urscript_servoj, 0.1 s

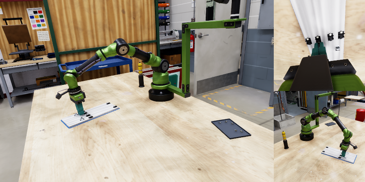R joints -13 56 -27 68 0 77 132, 529 -20 26, -8 -3 -100, -22 98 -1, 6. Camera 621 1013 473, -38 -86 -33, -90 43 -8
servoj([-0.2304, 0.9805, -0.4711, 1.1808, 0.0087, 1.3484, 2.2979])
rq_move(238)

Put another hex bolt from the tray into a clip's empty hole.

servoj([-0.2305, 0.9843, -0.4713, 1.1811, 0.0119, 1.3443, 2.3009])
rq_move(254)
